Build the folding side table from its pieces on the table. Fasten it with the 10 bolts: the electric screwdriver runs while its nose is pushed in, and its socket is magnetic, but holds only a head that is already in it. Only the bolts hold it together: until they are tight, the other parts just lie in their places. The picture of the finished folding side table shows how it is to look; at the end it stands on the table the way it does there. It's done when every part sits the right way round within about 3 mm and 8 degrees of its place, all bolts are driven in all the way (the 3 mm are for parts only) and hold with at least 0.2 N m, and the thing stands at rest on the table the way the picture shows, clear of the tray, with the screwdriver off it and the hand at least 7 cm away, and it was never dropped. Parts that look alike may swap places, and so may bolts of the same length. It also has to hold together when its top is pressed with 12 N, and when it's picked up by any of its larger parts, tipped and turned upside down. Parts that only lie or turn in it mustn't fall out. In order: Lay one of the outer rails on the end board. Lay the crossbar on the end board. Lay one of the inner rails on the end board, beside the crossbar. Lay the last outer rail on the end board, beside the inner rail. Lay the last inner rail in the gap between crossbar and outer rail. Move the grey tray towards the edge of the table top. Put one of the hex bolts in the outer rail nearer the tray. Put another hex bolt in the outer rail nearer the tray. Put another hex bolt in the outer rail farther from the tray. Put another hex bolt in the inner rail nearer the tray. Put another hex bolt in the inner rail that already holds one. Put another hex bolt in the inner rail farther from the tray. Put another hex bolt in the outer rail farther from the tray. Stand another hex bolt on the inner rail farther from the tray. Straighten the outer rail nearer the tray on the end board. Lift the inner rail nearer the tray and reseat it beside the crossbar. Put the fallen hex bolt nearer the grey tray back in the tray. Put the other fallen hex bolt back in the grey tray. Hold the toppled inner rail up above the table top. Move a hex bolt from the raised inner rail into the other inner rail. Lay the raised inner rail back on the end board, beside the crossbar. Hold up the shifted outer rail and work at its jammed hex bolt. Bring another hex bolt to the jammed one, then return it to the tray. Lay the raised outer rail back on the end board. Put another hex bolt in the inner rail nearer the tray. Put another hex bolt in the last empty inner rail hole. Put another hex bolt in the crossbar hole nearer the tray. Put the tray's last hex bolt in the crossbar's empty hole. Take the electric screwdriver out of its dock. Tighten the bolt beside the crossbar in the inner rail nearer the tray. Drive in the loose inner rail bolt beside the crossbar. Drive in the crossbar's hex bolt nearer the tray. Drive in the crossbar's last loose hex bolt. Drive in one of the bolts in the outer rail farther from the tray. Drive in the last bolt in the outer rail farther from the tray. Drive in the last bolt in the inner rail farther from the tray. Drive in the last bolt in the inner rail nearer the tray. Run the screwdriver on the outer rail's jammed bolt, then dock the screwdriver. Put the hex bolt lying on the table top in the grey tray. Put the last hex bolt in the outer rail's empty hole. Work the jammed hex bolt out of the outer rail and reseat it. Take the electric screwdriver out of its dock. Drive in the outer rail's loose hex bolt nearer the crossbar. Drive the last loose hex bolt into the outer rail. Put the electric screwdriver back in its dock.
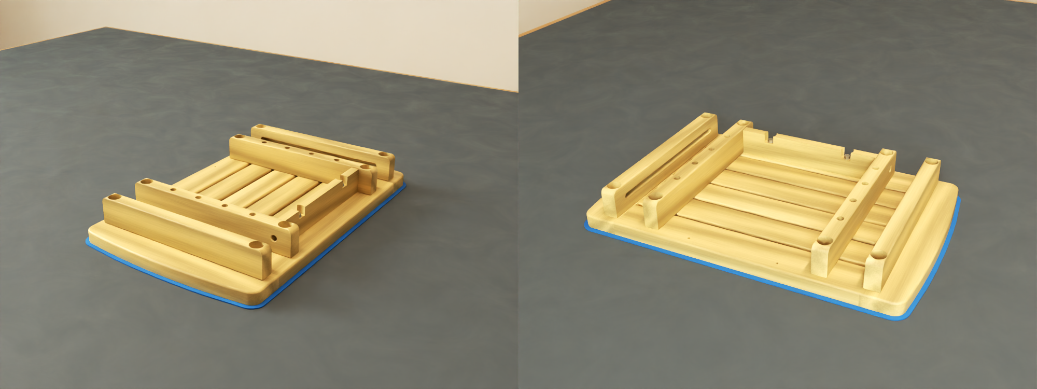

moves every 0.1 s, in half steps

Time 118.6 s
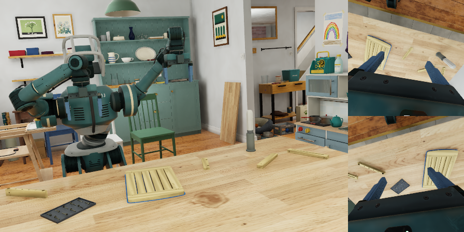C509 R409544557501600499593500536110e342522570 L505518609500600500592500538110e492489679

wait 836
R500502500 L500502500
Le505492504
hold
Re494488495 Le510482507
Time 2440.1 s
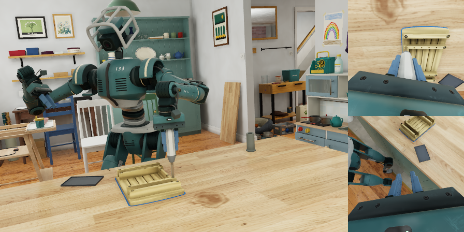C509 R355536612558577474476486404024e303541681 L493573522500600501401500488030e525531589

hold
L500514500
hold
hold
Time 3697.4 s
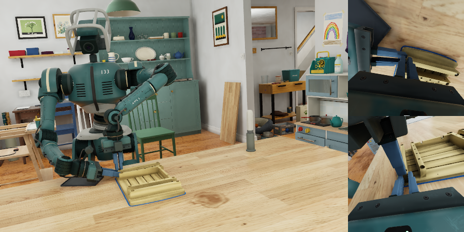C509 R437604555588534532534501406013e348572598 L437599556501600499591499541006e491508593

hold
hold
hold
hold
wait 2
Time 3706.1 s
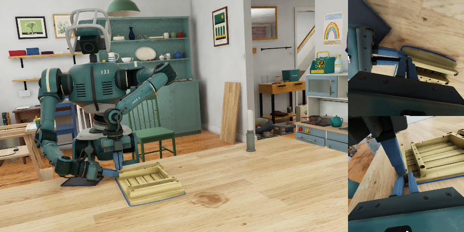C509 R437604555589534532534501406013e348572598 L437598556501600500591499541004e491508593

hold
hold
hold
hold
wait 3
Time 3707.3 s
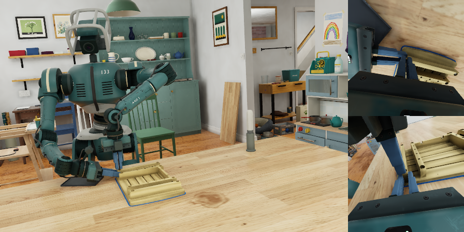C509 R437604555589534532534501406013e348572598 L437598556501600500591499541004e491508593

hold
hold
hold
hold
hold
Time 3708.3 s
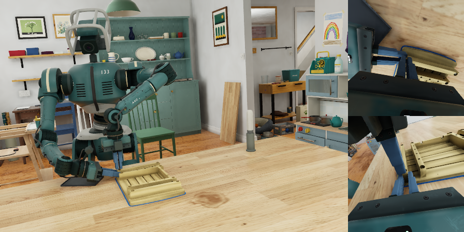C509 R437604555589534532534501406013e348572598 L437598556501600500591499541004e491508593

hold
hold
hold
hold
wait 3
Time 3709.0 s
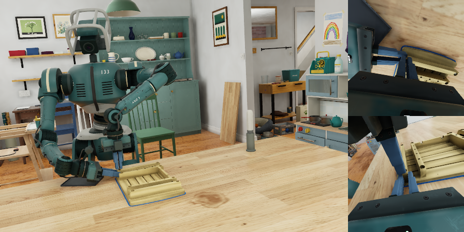C509 R437604555589534532534501406013e348572598 L437598556501600500591499541004e491507593

hold
hold
hold
hold
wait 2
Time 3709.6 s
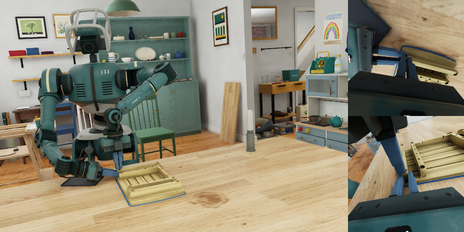C509 R437604555589534532534501406013e348572598 L437598556501600500591499541004e491507593

hold
hold
hold
hold
hold
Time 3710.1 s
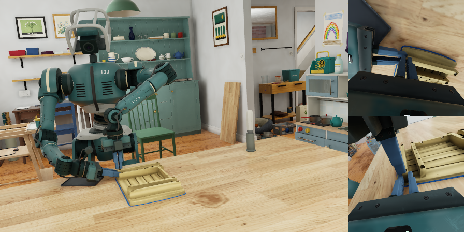C509 R437604555589534532534501406013e348572598 L437598556501600500591499541004e491507593

hold
hold
hold
hold
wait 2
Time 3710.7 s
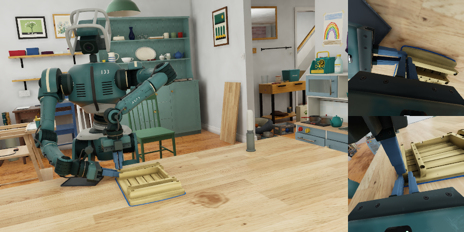C509 R437604555589534532534501406013e348572598 L437598556501600500591499541004e491507593

hold
hold
hold
L501500498
L503502500
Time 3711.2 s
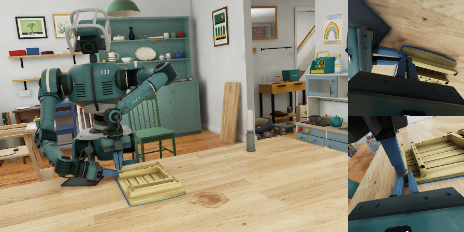C509 R437604555589534532534501406013e348572598 L437598556501600500591499541004e491507593

hold
L503504500500500500514
L503504500500500500506
L502502501
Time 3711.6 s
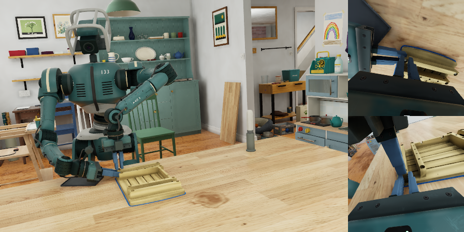C509 R437604555589534532534501406013e348572598 L437598556500600500591500541010e491508593

L500496500
L500492500
L498488499
L498486499e497484500
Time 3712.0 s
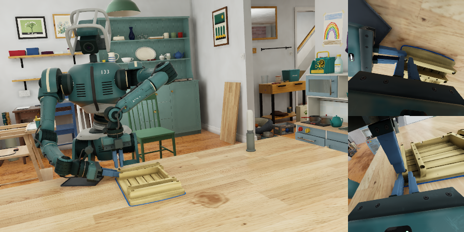C509 R437604555589534532534501406013e348572598 L437596557500600500591500541010e492507593

L500484497
L501488498
L501494498
L501498498
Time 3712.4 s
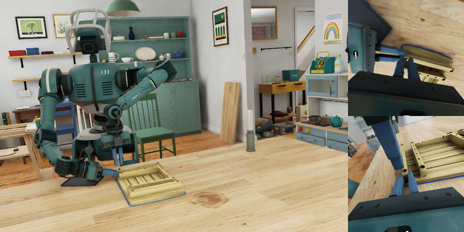C509 R437604555589534532534501406013e348572598 L437594557501600500591500541010e492504594

hold
hold
hold
hold
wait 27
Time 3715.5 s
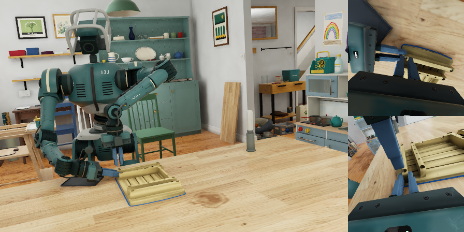C509 R437604555589534532534501406013e348572598 L437594556501600500591500541010e492504594

hold
hold
hold
hold
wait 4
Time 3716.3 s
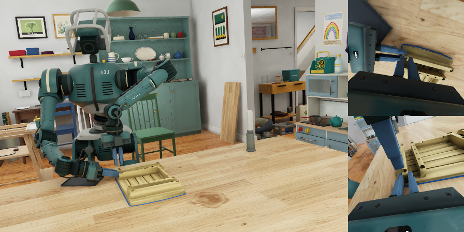C509 R437604555589534532534501406013e348572598 L437594556501600500591500541010e492504594

hold
hold
hold
hold
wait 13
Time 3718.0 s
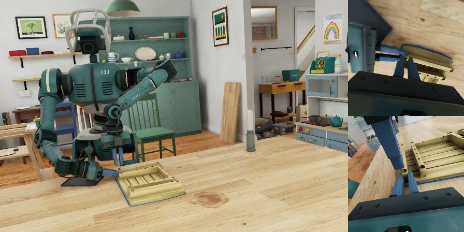C509 R437604555589534532534501406013e348572598 L437594556501600500591500541010e492504594

hold
hold
hold
hold
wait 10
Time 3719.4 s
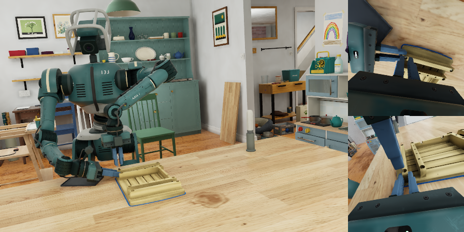C509 R437604555589534532534501406013e348572598 L437594556501600500591500541010e492504594

L500504497
L501508496
L501510496
L500512497
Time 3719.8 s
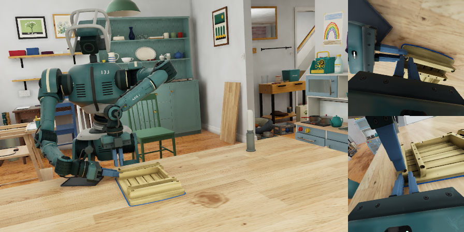C509 R437604555589534532534501406013e348572598 L437595556501600500591500541010e491505593

L500514500
L499514502
L500514500
L501512498
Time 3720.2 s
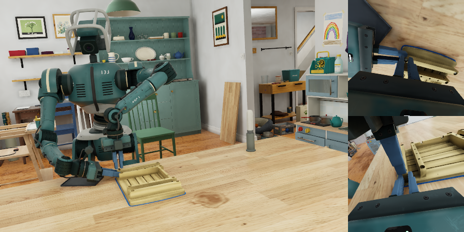C509 R437604555589534532534501406013e348572598 L437598556501600500591500541010e491507593

L501508498
L500506500
L500506500
hold
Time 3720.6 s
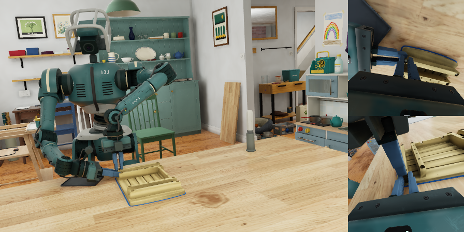C509 R437604555589534532534501406013e348572598 L437599556501600500591500541010e491507593

L501504498
L501506498
hold
L501506498500500500489
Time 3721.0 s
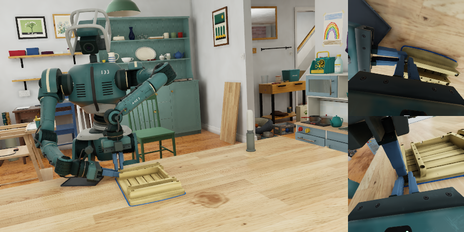C509 R437604555589534532534501406013e348572598 L437599556501600499591500541010e491508593

hold
hold
hold
hold
hold
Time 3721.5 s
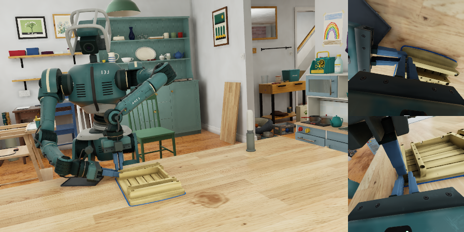C509 R437604555589534532534501406013e348572598 L437599556501600499591500542006e491508593

hold
hold
hold
hold
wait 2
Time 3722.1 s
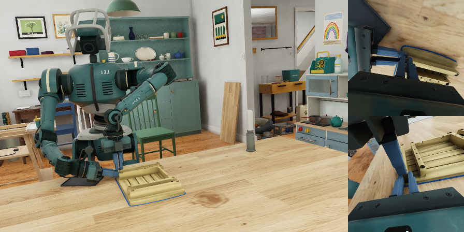C509 R437604555589534532534501406013e348572598 L437599556501600499591500542006e491508593

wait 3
L500504497
R496518502 L500502497
hold
L500500497
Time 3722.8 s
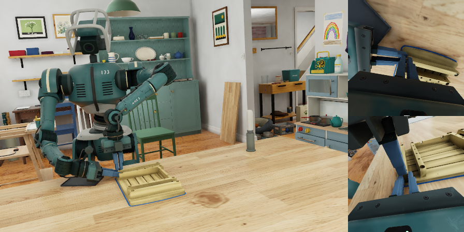C509 R437604555589534532534501406013e348572598 L437599556501600499591499542006e491508593

L500498497
L500496497
hold
L498494499
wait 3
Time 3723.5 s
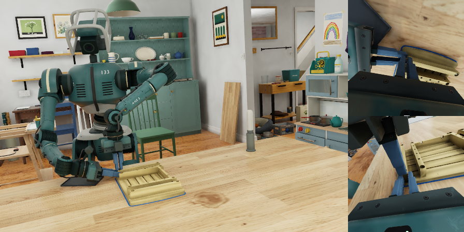C509 R437604555589534532534501406013e348572598 L437599556501600499591499542006e491508593

hold
hold
hold
hold
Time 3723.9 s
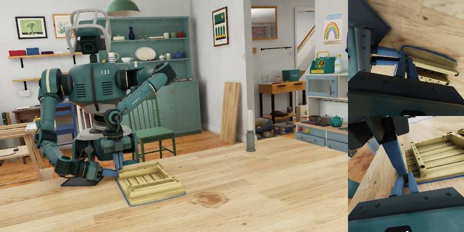C509 R437604555589533532534501406013e348572598 L437599556501600500591499542006e491508593

hold
hold
hold
R498516503
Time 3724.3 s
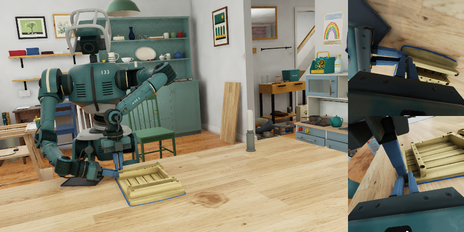C509 R437604555589533532534501406013e348572598 L437599556501600500591499542006e491508593

L501494498
hold
L501492498
hold
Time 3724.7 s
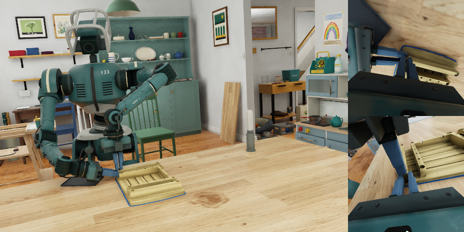C509 R437604555589534532534501406013e347572598 L437599556501600500591500541006e491508593

hold
hold
hold
hold
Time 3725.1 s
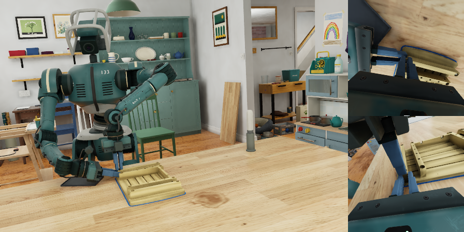C509 R437604555588534532534501406013e347572598 L437599556500600500591500541006e491508593

hold
hold
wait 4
L501494498500500500500
hold
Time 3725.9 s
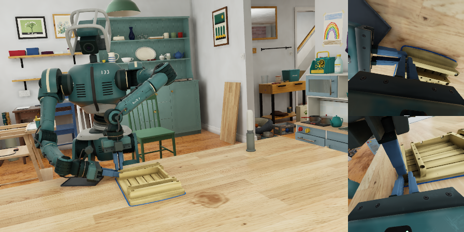C509 R437604555588534532534501406013e347572598 L437599556500600500591500542006e491508593

hold
hold
hold
hold
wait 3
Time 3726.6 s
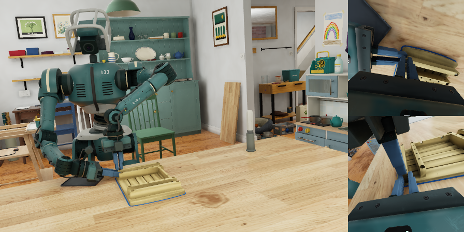C509 R437604555588534532534501406013e347572598 L437599556500600500591500542006e491508593

hold
hold
hold
hold
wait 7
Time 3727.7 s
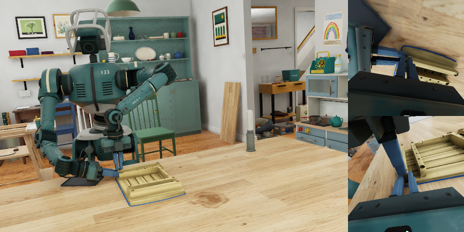C509 R437604555588534532534501406013e347572598 L437599556500600500591500542006e491508593

hold
hold
hold
hold
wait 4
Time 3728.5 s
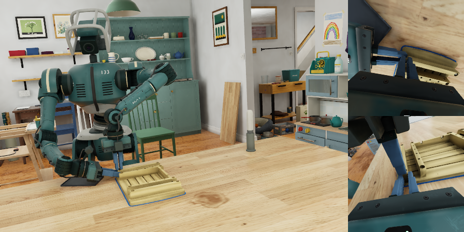C509 R437604555588534532534501406013e347572598 L437598556500600500591500542006e491508593

hold
hold
hold
hold
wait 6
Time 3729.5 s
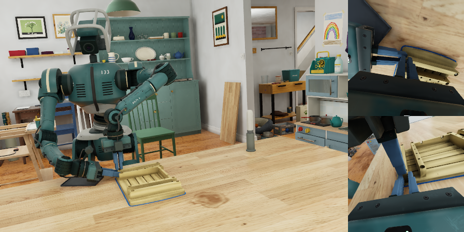C509 R437604555588534532534501406013e347572598 L437598556500600500591500542006e491508593

hold
hold
hold
hold
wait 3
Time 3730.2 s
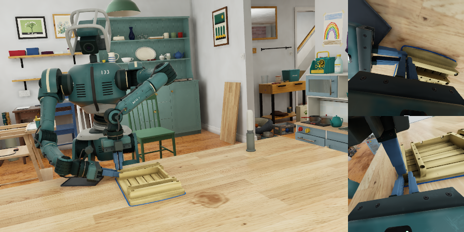C509 R437604555588534532534501406013e347572598 L437598556500600500591500542004e491507593

L501496498498500499500
R496516502502498504500
hold
hold
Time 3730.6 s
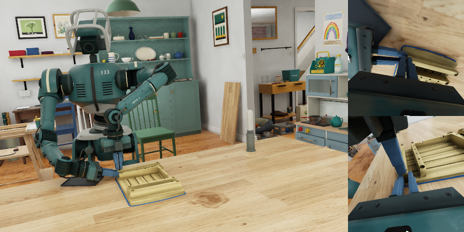C509 R437604555588533533534502406013e348572598 L437598556500600500591500542004e491507593

hold
hold
hold
R496516502499500504500
hold
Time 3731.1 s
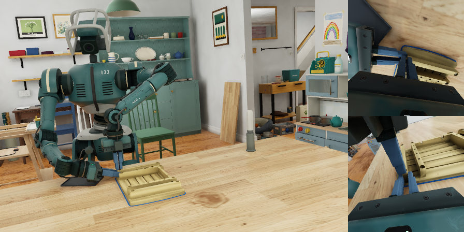C509 R437604555588533533534501406013e348572598 L437598556501600500591500542004e491507593

hold
hold
hold
hold
hold
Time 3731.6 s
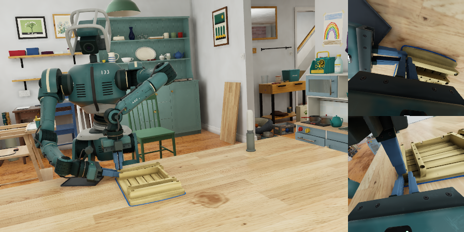C509 R437604555588533533534501406013e348572598 L437598556501600500591500542004e491507593

hold
hold
hold
hold
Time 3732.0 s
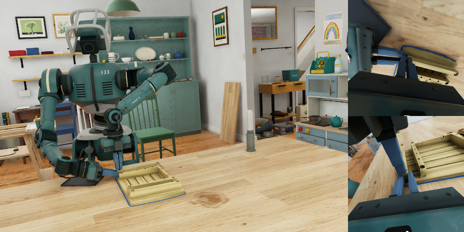C509 R437604555588533533534501406013e348572598 L437598556501600500591500542004e491507593

hold
hold
hold
hold
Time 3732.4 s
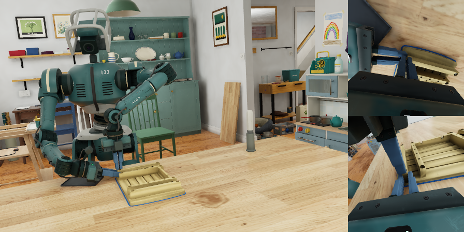C509 R437604555588533533534501406013e348572598 L437598556501600500591500542004e491507593

hold
hold
hold
hold
hold
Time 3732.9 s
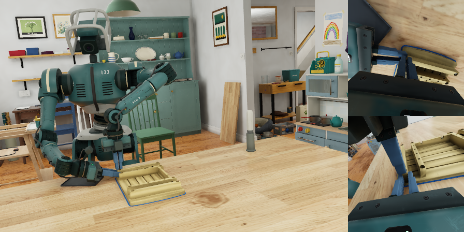C509 R437604555588533533534501406013e348572598 L437598556501600499591500542004e491507593

hold
hold
hold
hold
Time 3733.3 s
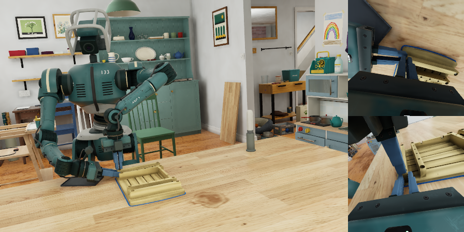C509 R437604555588533533534501406013e348572598 L437598556501600500591500542004e491507593

hold
hold
hold
hold
hold
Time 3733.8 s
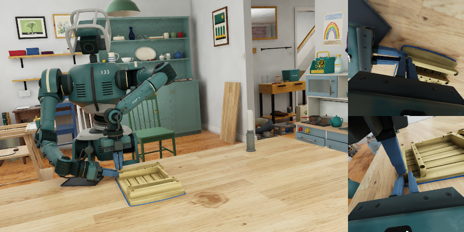C509 R437604555588533533534501406013e348572598 L437598556501600499591500542004e491507593

hold
hold
hold
hold
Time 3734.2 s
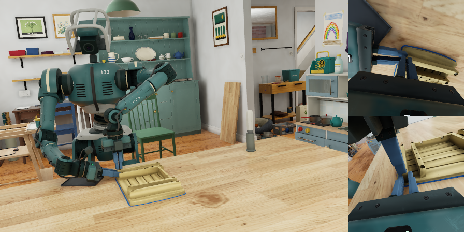C509 R437604555588533533534501406013e348572598 L437598556501600499591500542004e491507593

hold
hold
hold
hold
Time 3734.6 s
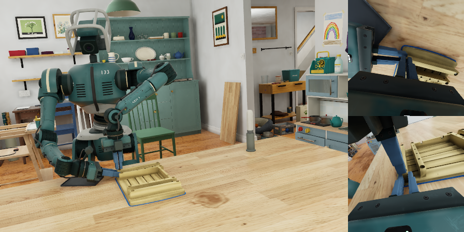C509 R437604555588533533534501406013e348572598 L437598556501600499591500542004e491507593

hold
hold
hold
hold
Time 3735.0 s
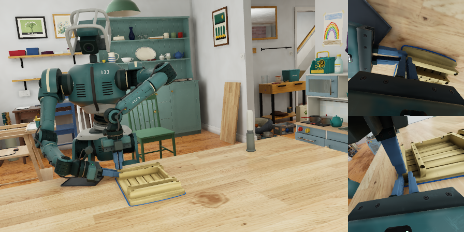C509 R437604555588533533534501406013e348572598 L437598556501600499591500542004e491507593

hold
hold
hold
hold
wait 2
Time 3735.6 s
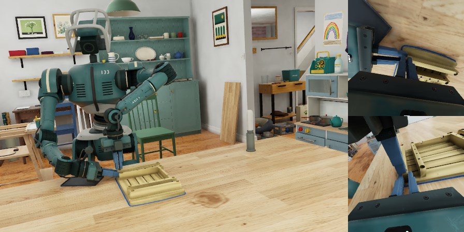C509 R437604555588533532534501406013e348572598 L437598556501600499591500542004e491507593

hold
hold
hold
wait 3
L501502498
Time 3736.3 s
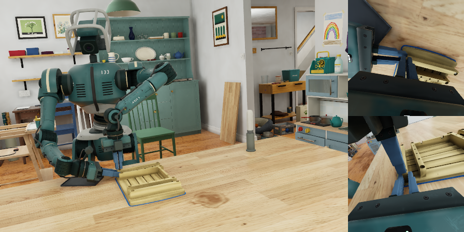C509 R437604555588533532534501406013e348572598 L437598556501600499591500542004e491507593

hold
L501502498500500500515
L501502498500500500506
hold
